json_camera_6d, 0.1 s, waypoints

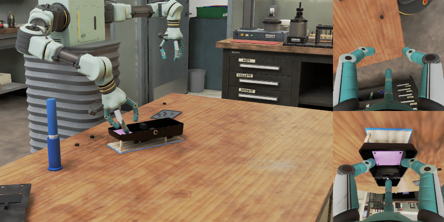R -147 49 1727, 35 81 46, -11 -45 89, 66, tips 0 -42 146, 35 20 146, -35 20 146. L 34 -269 2398, 0 97 25, -97 -7 25, 70, tips 0 43 147, 37 -22 146, -37 -21 147. Base. Camera 576, 0 -97 -26
{"right": {"position": [-0.147, 0.049, 1.727], "rotation": [-0.929, 0.364, 0.073, -0.108, -0.452, 0.886], "gripper": 0.066, "thumb": [0.000, -0.042, 0.146], "index": [0.035, 0.020, 0.146], "middle": [-0.035, 0.020, 0.146]}, "left": {"position": [0.034, -0.269, 2.398], "rotation": [-0.255, 0.246, -0.935, -0.967, -0.067, 0.246], "gripper": 0.070, "thumb": [0.000, 0.043, 0.147], "index": [0.037, -0.022, 0.146], "middle": [-0.037, -0.021, 0.147]}, "base": [0.000, 0.000, 0.000]}

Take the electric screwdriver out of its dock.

{"right": {"position": [-0.147, 0.035, 1.724], "rotation": [-0.929, 0.363, 0.073, -0.107, -0.452, 0.886], "gripper": 0.066, "thumb": [0.000, -0.042, 0.146], "index": [0.036, 0.020, 0.146], "middle": [-0.035, 0.020, 0.146]}, "left": {"position": [0.034, -0.269, 2.398], "rotation": [-0.255, 0.235, -0.938, -0.967, -0.074, 0.245], "gripper": 0.069, "thumb": [0.000, 0.043, 0.147], "index": [0.037, -0.021, 0.147], "middle": [-0.037, -0.021, 0.147]}, "base": [0.000, 0.000, 0.000]}
